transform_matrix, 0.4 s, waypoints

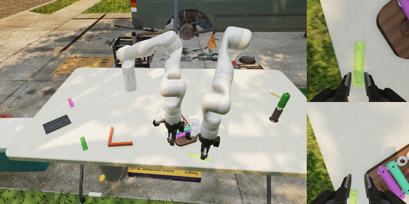R 612 -6 73, 1 3 -100, -98 21 0, 29. L 664 141 45, 0 -1 -100, -98 21 0, 29. Camera 1208 -29 790, -78 -9 -62, -9 100 -3
right matrix: -0.210 -0.978 0.007 0.612 -0.977 0.210 0.034 -0.006 -0.035 0.000 -0.999 0.073; gripper: 0.029
left matrix: -0.209 -0.978 -0.003 0.664 -0.978 0.209 -0.009 0.141 0.009 0.001 -1.000 0.045; gripper: 0.029

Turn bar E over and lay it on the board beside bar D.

right matrix: -0.209 -0.978 0.010 0.638 -0.977 0.210 0.042 0.035 -0.043 -0.001 -0.999 0.052
left matrix: -0.210 -0.978 -0.005 0.675 -0.977 0.210 -0.038 0.193 0.039 -0.003 -0.999 0.048
